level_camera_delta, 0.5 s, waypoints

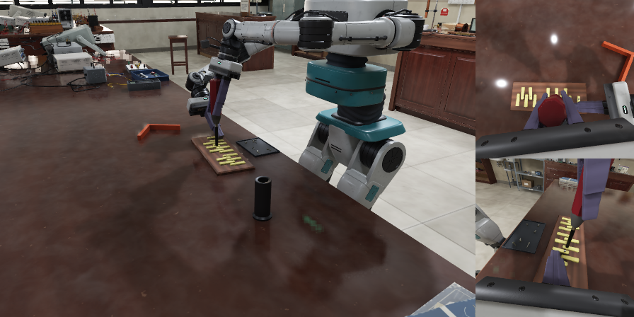R -66 454 1232, 39 58 -71, -87 0 -49, 0. L -80 345 1169, -27 95 -17, -51 0 86, 33. Base. Camera 489, 0 40 91, 100 0 0

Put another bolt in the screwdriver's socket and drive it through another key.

R500501500500500500500 L500502500500500500467 B500500500
